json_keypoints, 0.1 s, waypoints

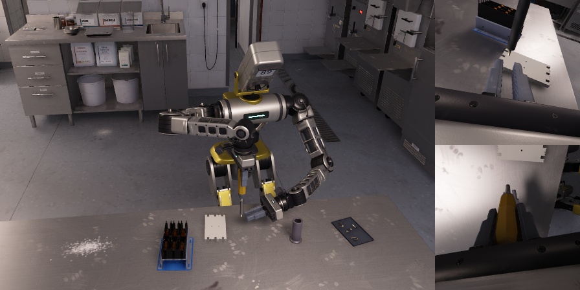R 450 -181 1020, 0 0 -100, -100 -2 0, 29. L 449 -147 847, 1 -97 -23, -100 -1 1, 15. Base. Camera 1615 -610 1864, -84 24 -49, 28 96 0
{"right": {"points": [449.4, -180.8, 1140.0, 474.4, -180.3, 1020.0, 424.9, -181.4, 1019.9]}, "left": {"points": [447.9, -30.6, 874.4, 431.3, -147.6, 847.1, 466.7, -147.2, 846.9]}, "base": [0.0, 0.0, 0.000]}

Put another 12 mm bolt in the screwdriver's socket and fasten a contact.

{"right": {"points": [437.7, -299.9, 1159.4, 447.4, -299.8, 1039.3, 427.4, -300.2, 1039.4]}, "left": {"points": [479.4, 74.3, 940.1, 464.1, -22.7, 869.4, 495.5, -23.6, 870.8]}}
